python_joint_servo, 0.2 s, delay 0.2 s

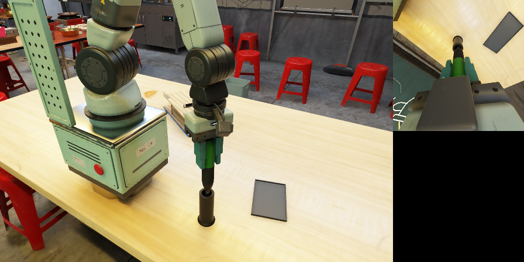R joints 75 18 -16 142 13 21 -161, -1 -322 205, -1 0 -100, 85 -53 0, 30. Camera -430 -567 579, 72 46 -51, 54 -84 -1
arm.servo_j([1.310, 0.307, -0.284, 2.487, 0.223, 0.362, -2.809])
arm.gripper.move(0.030)

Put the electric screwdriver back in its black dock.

arm.servo_j([1.414, 0.377, -0.176, 2.500, 0.222, 0.271, -2.810])
arm.gripper.move(0.020)
